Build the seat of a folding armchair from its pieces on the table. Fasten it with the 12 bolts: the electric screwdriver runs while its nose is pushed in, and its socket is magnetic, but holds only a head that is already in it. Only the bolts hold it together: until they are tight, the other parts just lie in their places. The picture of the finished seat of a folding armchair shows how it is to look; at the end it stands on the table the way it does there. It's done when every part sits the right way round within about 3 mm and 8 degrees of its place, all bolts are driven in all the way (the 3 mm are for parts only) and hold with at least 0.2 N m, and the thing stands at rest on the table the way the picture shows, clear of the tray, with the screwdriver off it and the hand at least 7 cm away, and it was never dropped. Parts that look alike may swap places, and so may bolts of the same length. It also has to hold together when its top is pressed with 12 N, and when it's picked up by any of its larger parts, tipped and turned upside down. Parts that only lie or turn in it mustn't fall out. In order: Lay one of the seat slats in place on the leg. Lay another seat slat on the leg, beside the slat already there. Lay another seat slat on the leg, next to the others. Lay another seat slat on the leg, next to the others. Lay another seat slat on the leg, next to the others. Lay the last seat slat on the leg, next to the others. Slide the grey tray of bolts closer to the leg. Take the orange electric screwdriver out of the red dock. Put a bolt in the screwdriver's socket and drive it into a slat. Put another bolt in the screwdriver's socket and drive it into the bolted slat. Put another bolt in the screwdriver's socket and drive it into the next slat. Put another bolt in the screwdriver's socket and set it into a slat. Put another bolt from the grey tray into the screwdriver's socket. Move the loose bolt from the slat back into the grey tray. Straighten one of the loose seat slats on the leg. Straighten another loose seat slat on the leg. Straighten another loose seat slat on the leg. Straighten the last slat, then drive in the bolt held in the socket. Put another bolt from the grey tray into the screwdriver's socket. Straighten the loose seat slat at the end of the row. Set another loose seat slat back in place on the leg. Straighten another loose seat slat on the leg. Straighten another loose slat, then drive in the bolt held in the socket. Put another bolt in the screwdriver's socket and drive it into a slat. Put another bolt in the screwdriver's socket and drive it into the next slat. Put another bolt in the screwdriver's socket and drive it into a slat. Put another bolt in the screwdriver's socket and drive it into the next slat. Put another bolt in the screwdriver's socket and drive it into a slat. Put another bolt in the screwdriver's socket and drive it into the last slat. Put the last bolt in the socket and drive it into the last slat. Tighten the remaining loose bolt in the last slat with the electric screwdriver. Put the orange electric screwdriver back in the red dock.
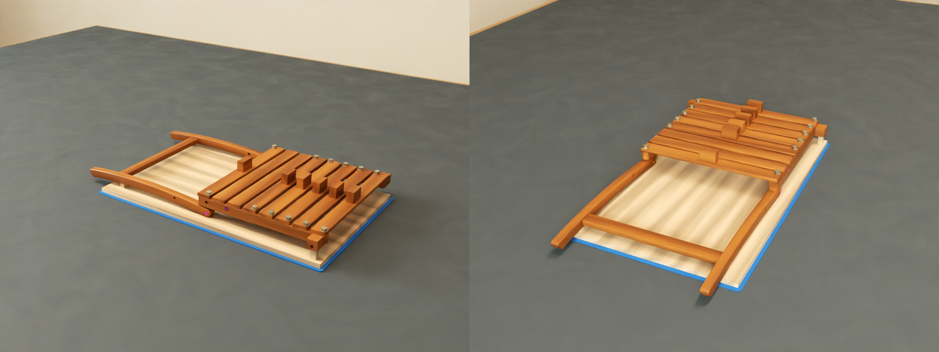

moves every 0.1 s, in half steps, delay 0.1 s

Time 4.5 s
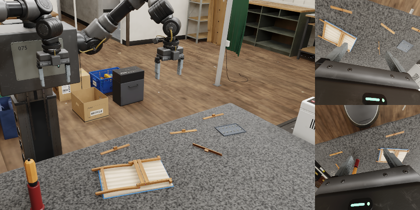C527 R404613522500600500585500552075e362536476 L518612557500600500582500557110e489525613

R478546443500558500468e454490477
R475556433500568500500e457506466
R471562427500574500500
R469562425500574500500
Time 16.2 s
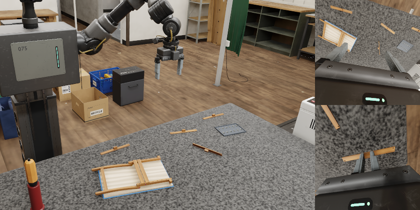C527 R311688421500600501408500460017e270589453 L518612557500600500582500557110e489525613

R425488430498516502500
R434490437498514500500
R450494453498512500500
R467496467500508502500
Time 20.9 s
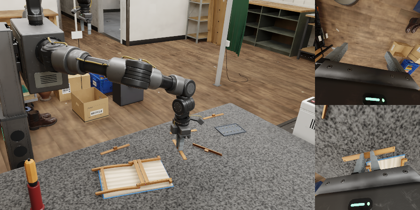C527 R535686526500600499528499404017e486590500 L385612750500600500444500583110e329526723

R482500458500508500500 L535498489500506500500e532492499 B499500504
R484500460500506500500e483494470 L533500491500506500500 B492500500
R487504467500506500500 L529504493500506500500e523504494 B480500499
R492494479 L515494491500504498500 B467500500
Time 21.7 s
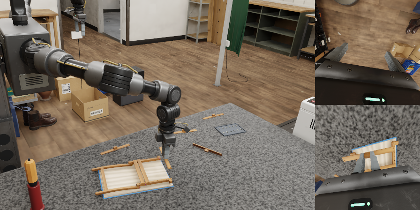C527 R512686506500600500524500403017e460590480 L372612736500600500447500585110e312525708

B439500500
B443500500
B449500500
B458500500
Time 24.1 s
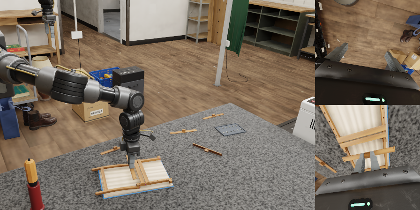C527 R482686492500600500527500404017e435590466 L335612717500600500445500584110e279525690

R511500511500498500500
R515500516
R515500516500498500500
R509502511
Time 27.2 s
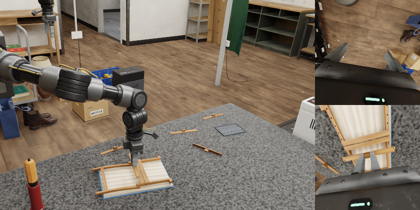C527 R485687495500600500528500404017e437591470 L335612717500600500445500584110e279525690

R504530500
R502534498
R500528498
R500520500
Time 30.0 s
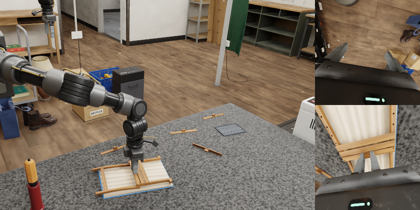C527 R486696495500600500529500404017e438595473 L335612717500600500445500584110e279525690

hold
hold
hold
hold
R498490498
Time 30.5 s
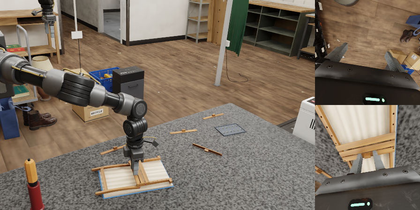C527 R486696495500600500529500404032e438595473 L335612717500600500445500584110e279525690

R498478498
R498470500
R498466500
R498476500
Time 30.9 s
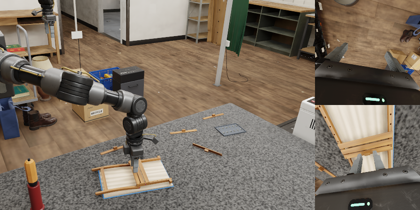C527 R485691495500600500529500404032e437593471 L335612717500600500445500584110e279525690

hold
hold
hold
hold
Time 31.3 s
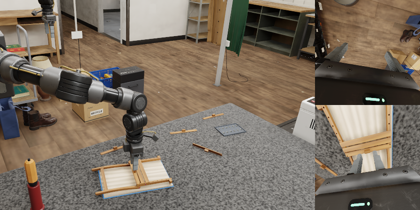C527 R485690495500600500529500404032e437592471 L335612717500600500445500584110e279525690

hold
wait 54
R498500498 L502500500 B500500496
R495500487500502500500 L510500497500502500500 B500500489
R489500471500504500500 L525500492500504500500 B500500481
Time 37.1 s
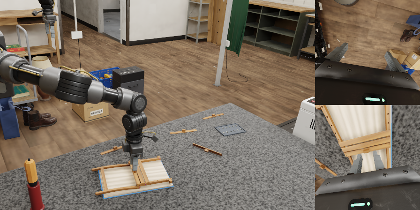C527 R484689492500600499527499404032e435592468 L338612717500600500447500585110e282525690

R484500458500506500500 L535498487500506500500 B500500473
R481500452500508500500 L542498486500508500500 B500500465
R479500452500508500500 L542498484500508500500 B500500457
R477500453500508500500 L540500484500508500500 B500500450
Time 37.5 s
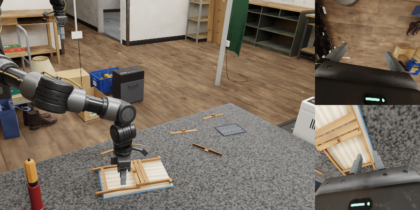C527 R474689469500600499515499401032e426592454 L358612711500600500458500591110e296524690

R476500457500506500500 L536500484500508500500 B500500444
R476500461502506500500 L534500483500506500500e531506495 B500500439
R477500468502506500500 L530500483500506500500e524512500 B500500434
R475500471500506500500 L526500483500506500500e524514504 B500500429
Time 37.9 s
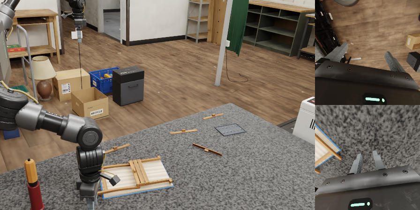C527 R446690428500600500489500401032e392592423 L396612691500600499482501598110e333525685

R476500476500506500500 L524498482e522514504 B500500425
R476500479 L518500484500504500500 B500500422
R480500484500504500500 L514500485500504498500e514512501 B500500420
R483498488 L509500489 B500500419
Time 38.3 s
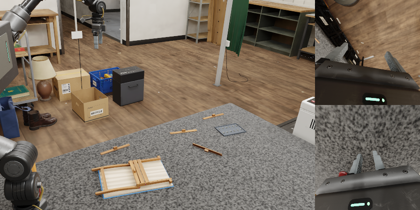C527 R412690398500600500466500406032e363592407 L424612665499600500506501600110e359527677

R489498493 L505498492500502500500 B500500419
B500500420
R498500500 L500500500 B500500420
R502500502 L498500502 B500500422
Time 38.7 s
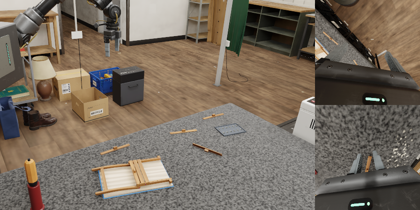C527 R361689372500600500441500420032e312592395 L450612625499600500535500594110e394528653

R508500503 L495500506 B500500426
R516500506500498500500 L495500514500498498500 B500500430
R521498506500496500500 L494500521500496500500e489492511 B500500435
R528498505 L495500526500494500500e485486511 B500500440
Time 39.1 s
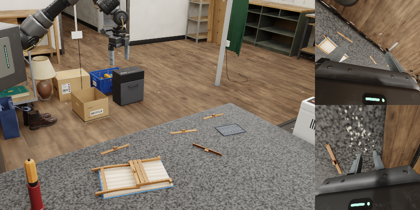C527 R326690365500600500427500432032e286592396 L460612597500600500551500586110e408528637

R532498503498496500500 L495500528e483486512 B500500446
R536500504500494500500 L495500530500496500500 B500500451
R540498502500494500500 L495500534500494500500e484492520 B500500459
R544498502500494500500 L494500538500492500500 B500500467
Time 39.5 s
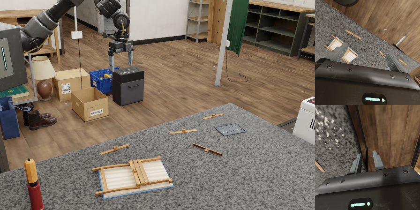C527 R301690363500600500419500442032e263592400 L464612576500600500562500578110e418526621

R550498501500492500500 L496500542500492500500 B500500475
R552498501500492500500e545494490 L497502546500492500500 B500500482
R554498499500492500500 L497500546500492500500e488496535 B500500491
R554498499498492500500 L497500546500492500500
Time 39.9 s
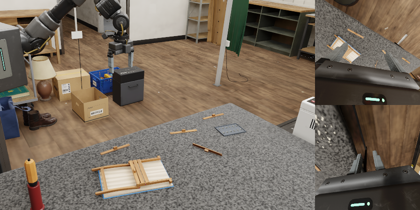C527 R298689363500600500418500443032e260591401 L464612574500600500563500578110e420525618

R548500501500492500500 L496500540500494500500
R532500501 L497502530500496500500
R518500500500498500500 L496500516
R508500499 L497498506500498500500
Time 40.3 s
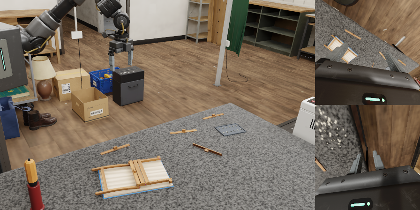C527 R306689363500600500420500440032e266592400 L463612580500600500560500580110e419525623

L498498502
hold
hold
hold
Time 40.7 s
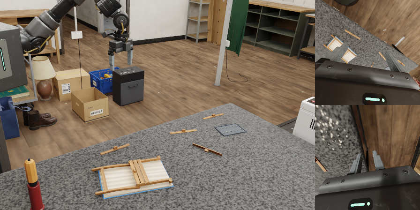C527 R306690363500600500420500440032e267592400 L463612580500600500560500580110e419525624

hold
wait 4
R502500502500498500506
R507498507500492500500
R517496514500482500500
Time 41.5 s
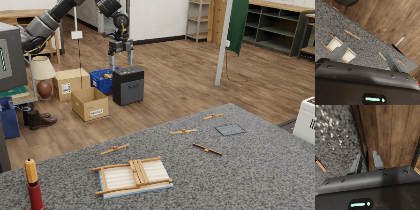C527 R306690363500600500421500439038e267592400 L463612580500600500560500580110e419525624

R530494523500466500500
R543494532500452500500
R556492542500440500500
R562492546500432500500
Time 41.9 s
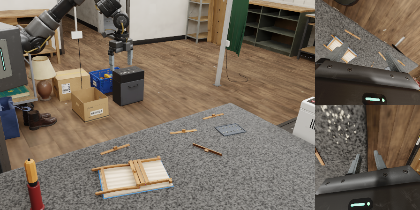C527 R312689367500600500435500424038e269591400 L463612580500600500560500580110e419525624

R561494548500428500500
R561496550500426500500
R561498550500428500500
R563496551500428500500e550484501
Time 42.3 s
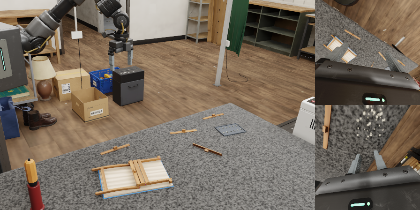C527 R324687377500600500478500402038e276589400 L463612580500600500560500580110e419525624

R565496551500428500500
R563494549500428500500
R558496546500434500500
R554502544500446500500
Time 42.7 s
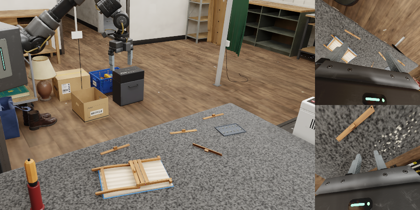C527 R338687388499600499534499406038e288585400 L463612580500600500560500580110e419525624

R550516539502464500500
R545528535502482500500
R536528526500494500500
R524522517
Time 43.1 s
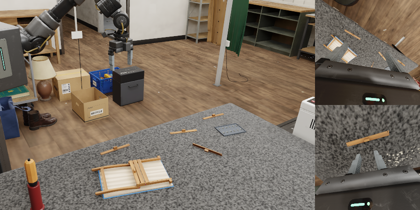C527 R348690396499600500554500416038e298588402 L463612580500600500560500580110e419525624

R511510507
R504502502
hold
hold
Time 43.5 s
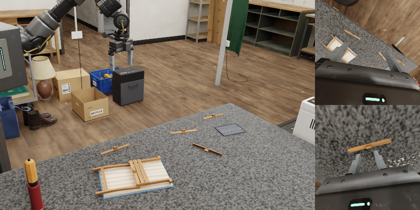C527 R350692397499600499554500416038e300589402 L463612580500600500560500580110e419525624

hold
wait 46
R502508498
R508522499500498500500
R512534499500496500500
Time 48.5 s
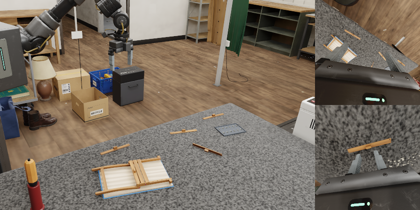C527 R350693397499600499554500416038e301590403 L463612580500600500560500580110e419525624

R514540499500496500500
R510536499
R504532500
R500522500
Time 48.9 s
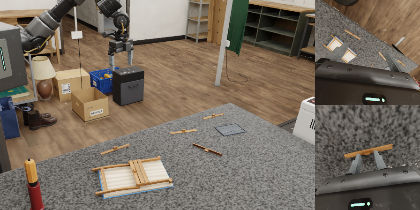C527 R353700397499600500556500417038e304595404 L463612580500600500560500580110e419525624

R498510500
hold
R498500500500500500462
hold
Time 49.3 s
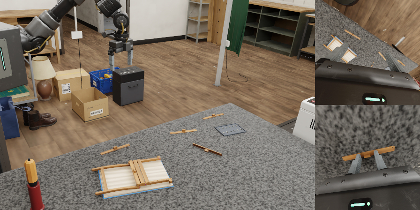C527 R352703397499600500556500417038e304596404 L463612580500600500560500580110e419525624

hold
hold
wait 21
R502496502
R504486504
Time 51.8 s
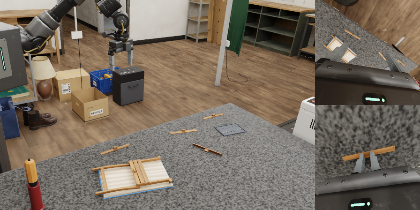C527 R352703397499600500556500417017e304596404 L463612580500600500560500580110e419525624

R507470511
R510448519e498462498
R515428530500502500500 Le500502500
R518416540500506500500
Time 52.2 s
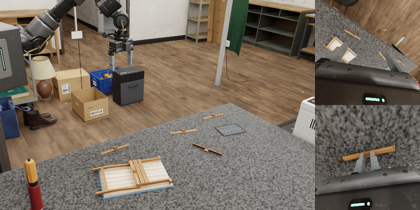C527 R354695400500600499555499417017e304589404 L463612580500600500560500580110e418526624

R523412547502508500500
R521418548502510502500
R523418549502510500500
R523418549500510500500
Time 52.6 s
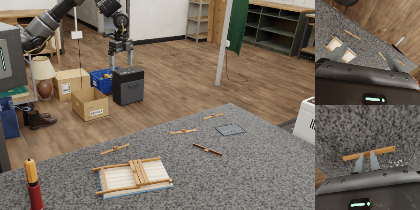C527 R358678409500600500551500414017e305579405 L463612580500600500560500580110e419525624

R525416549500510500500
R525414549500510502500
R525414549502510502500e522442520
R527414551502512500500e525428529
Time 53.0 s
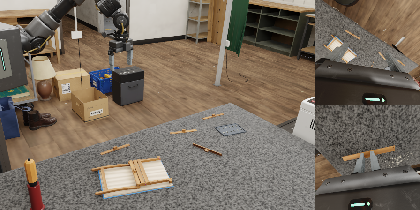C527 R363661418500600499544499410017e308569408 L463612580500600500560500580110e419525624

R527418551500512500500
R525424549500510500500e525434533
R522432542500508500500e521436534
R515452528
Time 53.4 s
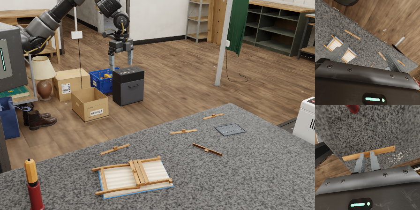C527 R368647427500600499538499407017e312558412 L463612580500600500560500580110e419525624

R510472517502504500500
R505488507502502500500
hold
hold
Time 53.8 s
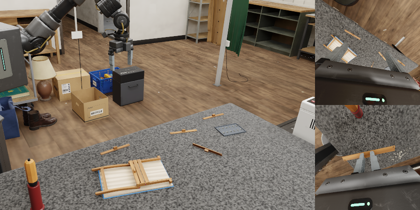C527 R370640431500600500535500406017e314552416 L463612580500600500560500580110e419525624

hold
hold
hold
L500500502 B500500502
R506500503500498500500 L499500508500498500500 B500500508
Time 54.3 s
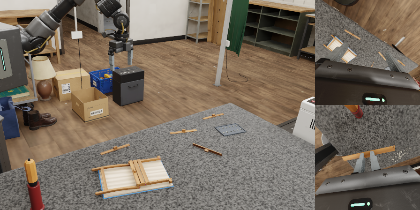C527 R370640431500600500535500406017e314552416 L463612580500600500560500580110e418525624

R515500510500496500500 L496500520500496500500 B500500517
R526500519498494500500 L494500536500494500500 B500500526
R534498524498492500500 L493500546500492500500 B500500534
R534498525500492500500 L491502547500492500500 B500500541
